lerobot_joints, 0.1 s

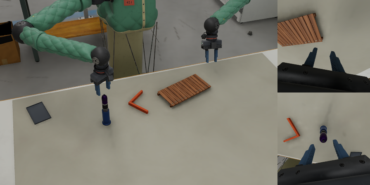R joints 85 59 -81 105 -92 95 16, 762 -353 241, 0 0 -100, 50 -86 1, 56. L joints 90 77 -102 136 60 -67 57, 602 339 160, 42 -6 -91, 15 99 0, 40. Torso joints 646. Base. Camera 1988 -552 1357, -70 22 -68, 29 96 1
{"right_j1.pos": 84.7, "right_j2.pos": 58.7, "right_j3.pos": -81.0, "right_j4.pos": 105.2, "right_j5.pos": -92.0, "right_j6.pos": 94.8, "right_j7.pos": 15.9, "right_grip.pos": 51, "left_j1.pos": 90.3, "left_j2.pos": 76.8, "left_j3.pos": -101.9, "left_j4.pos": 136.3, "left_j5.pos": 60.1, "left_j6.pos": -67.2, "left_j7.pos": 57.5, "left_grip.pos": 36, "t1.pos": 645.5, "forward.pos": 0.0, "left.pos": 0.0, "turn_left.pos": 0.0}

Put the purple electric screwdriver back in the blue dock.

{"right_j1.pos": 84.8, "right_j2.pos": 58.7, "right_j3.pos": -80.9, "right_j4.pos": 105.1, "right_j5.pos": -91.8, "right_j6.pos": 95.1, "right_j7.pos": 15.9, "right_grip.pos": 51, "left_j1.pos": 90.3, "left_j2.pos": 76.8, "left_j3.pos": -101.9, "left_j4.pos": 136.4, "left_j5.pos": 60.1, "left_j6.pos": -67.2, "left_j7.pos": 57.5, "left_grip.pos": 36, "t1.pos": 645.5, "forward.pos": 0.0, "left.pos": 0.0, "turn_left.pos": 0.0}
